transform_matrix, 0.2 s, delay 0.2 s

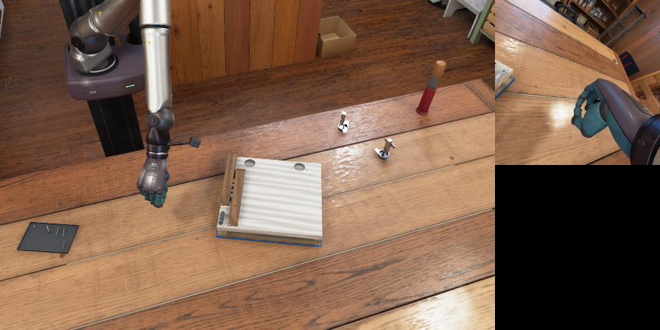R 571 106 101, 1 -1 -100, 89 -46 1, 0, tips 18 41 106, 19 54 108, 6 44 68, -10 42 60, -22 40 55. Base. Camera 1367 98 1087, -64 21 -74, 30 95 1
matrix: 0.458 0.889 0.006 0.571 0.889 -0.458 -0.011 0.106 -0.007 0.011 -1.000 0.101; gripper: 0.000; thumb: 0.018 0.041 0.106; index: 0.019 0.054 0.108; middle: 0.006 0.044 0.068; ring: -0.010 0.042 0.060; little: -0.022 0.040 0.055
base: 0.000 0.000 0.000

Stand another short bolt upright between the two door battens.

matrix: 0.125 0.992 0.015 0.565 0.992 -0.125 -0.009 0.155 -0.007 0.016 -1.000 0.105; thumb: 0.018 0.042 0.105; index: 0.019 0.053 0.107; little: -0.021 0.040 0.055
